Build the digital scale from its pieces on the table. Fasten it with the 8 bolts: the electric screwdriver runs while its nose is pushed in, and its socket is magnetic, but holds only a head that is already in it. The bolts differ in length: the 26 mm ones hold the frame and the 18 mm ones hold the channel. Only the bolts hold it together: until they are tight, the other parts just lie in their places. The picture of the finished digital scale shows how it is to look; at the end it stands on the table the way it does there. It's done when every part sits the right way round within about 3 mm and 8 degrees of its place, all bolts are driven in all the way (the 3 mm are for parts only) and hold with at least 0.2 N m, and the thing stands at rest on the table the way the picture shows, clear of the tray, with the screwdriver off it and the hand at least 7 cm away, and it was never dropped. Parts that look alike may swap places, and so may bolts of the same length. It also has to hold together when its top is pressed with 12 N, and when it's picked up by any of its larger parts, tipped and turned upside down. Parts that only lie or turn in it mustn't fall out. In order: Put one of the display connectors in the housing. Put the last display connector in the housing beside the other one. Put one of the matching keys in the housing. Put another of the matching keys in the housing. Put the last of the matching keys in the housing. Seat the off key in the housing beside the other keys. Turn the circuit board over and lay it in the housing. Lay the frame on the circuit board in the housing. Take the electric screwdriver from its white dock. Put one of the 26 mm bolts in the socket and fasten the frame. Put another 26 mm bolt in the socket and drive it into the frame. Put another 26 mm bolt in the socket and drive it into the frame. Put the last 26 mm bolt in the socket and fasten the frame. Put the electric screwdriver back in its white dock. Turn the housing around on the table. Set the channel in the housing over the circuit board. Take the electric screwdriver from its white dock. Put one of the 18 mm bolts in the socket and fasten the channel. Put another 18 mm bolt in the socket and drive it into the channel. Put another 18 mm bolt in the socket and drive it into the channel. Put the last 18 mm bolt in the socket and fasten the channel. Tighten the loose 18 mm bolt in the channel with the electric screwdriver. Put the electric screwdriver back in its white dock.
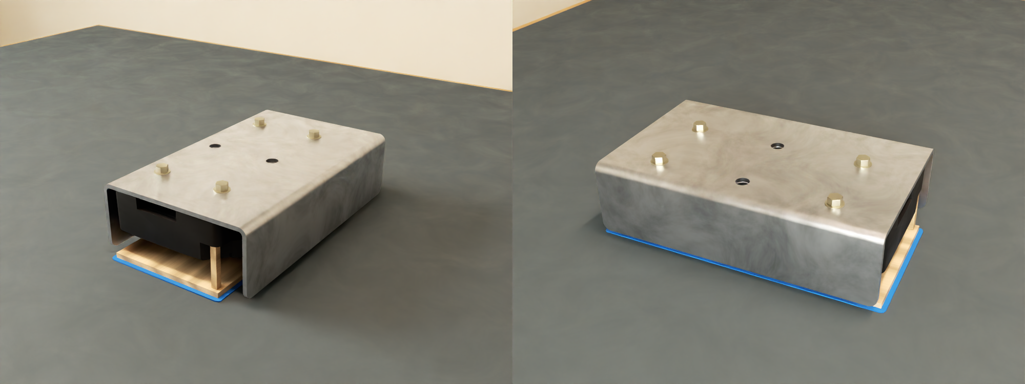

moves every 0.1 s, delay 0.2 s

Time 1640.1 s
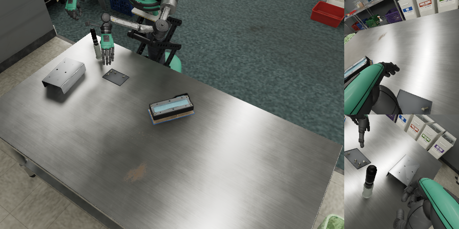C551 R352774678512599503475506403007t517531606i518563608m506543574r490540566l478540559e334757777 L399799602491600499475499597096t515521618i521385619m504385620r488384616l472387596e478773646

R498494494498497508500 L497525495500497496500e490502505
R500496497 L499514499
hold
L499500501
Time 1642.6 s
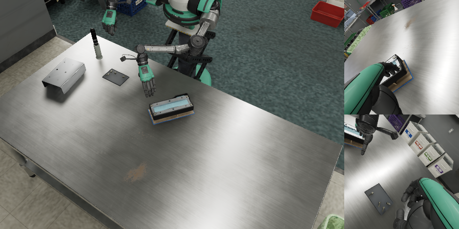C551 R421771628500600500479500402007t517531606i518563608m506543574r490540566l478540559e405756728 L468810552500600500468500595096t515521618i521385619m504385620r488384616l472387596e541774602

B500554501
B500548501
B499541500
B499535500
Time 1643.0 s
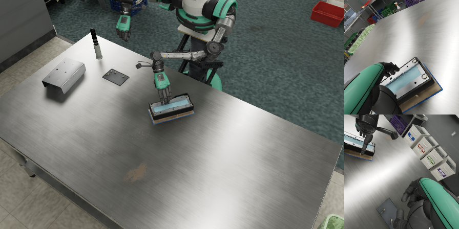C551 R441771614500600500479500402007t517531606i518563608m506543574r490540566l478540559e425756714 L489810538500600500468500595096t515521618i521385619m504385620r488384616l472387596e561774589

B500528500
B500519500
B500511500
hold
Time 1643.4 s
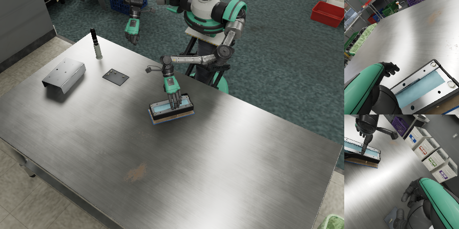C551 R452771607500600500479500402007t517531606i518563608m506543574r490540566l478540559e435756707 L499810531500600500468500595096t515521618i521385619m504385620r488384616l472387596e572774582

hold
hold
hold
hold
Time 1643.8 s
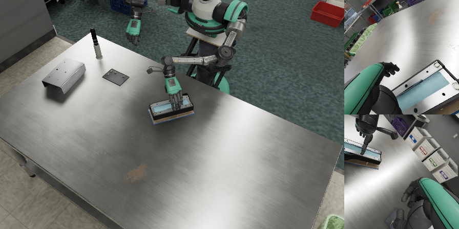C551 R452771607500600500479500402007t517531606i518563608m506543574r490540566l478540559e436756707 L499810531500600500468500595096t515521618i521385619m504385620r488384616l472387596e573774581

hold
hold
hold
hold
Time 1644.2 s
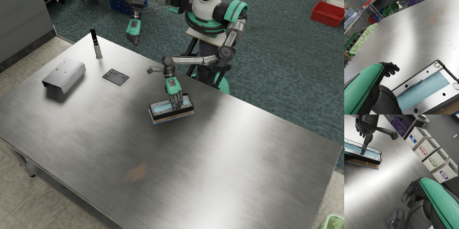C551 R452771607500600500479500402007t517531606i518563608m506543574r490540566l478540559e436756707 L500810531500600500468500595096t515521618i521385619m504385620r488384616l472387596e573774581

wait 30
L500500500
L500507500
L499517500499500499500
L499521500
L498519500
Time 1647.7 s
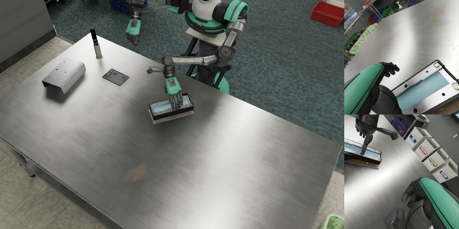C551 R452771607500600500479500402007t517531606i518563608m506543574r490540566l478540559e436756707 L500812531500600500468500595096t515521618i521385619m504385620r488384616l472387596e572775582

L498517500
L500516500
L500510500
L501504500
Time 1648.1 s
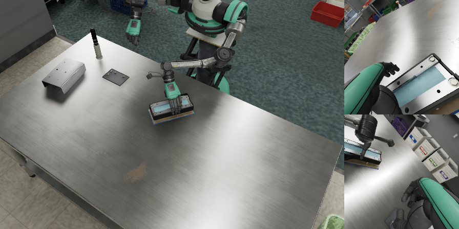C551 R452771607500600500479500402007t517531606i518563608m506543574r490540566l478540559e436756707 L499820531501600499468501595096t515521618i521385619m504385620r488384616l472387596e572778583

hold
hold
hold
hold
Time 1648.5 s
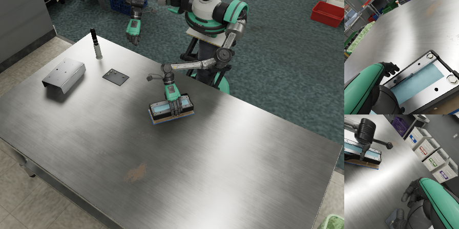C551 R452771607500600500479500402007t517531606i518563608m506543574r490540566l478540559e436756707 L499822531501600499468501595096t515521618i521385619m504385620r488384616l472387596e572779583

Lt500496502i500505503m500504502r500503502l500504503
Lt500495503i500506503m500505503r500504503l500505503
Li500506504r500504503
L500500500t500497502i500505503m500504503r500505503l500505503
Lt500496502m500504502r500505503
Lt500496502m500504502
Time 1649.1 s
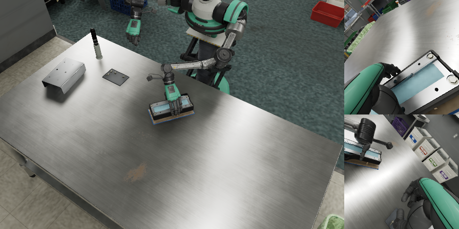C551 R452771607500600500479500402007t517531606i518563608m506543574r490540566l478540559e436756707 L499822530501600499468501595096t515517621i521392623m504390623r488389620l472393600e572779583

Lt500497501i500503501m500501500r500506501l500504503
Lt500492502i500506502m500501500l500503502
Lt500481503i499512503m500504500
Lt501468502i499518504m500508500
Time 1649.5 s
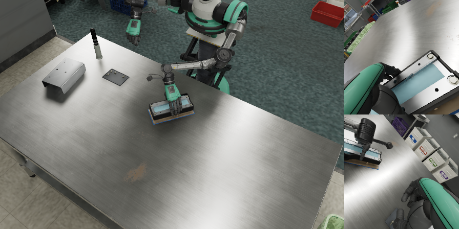C551 R452771607500600500479500402007t517531606i518563608m506543574r490540566l478540559e436756707 L499822530501600499468501595096t515512623i521394624m504393625r488397622l472397603e572779583

Lt501467502i499520504m500508501
Lt501465503i499526504m500514501r500502500l499498499
Lt501462503i500530503r500508500l500502501
Lr499509500l500504502
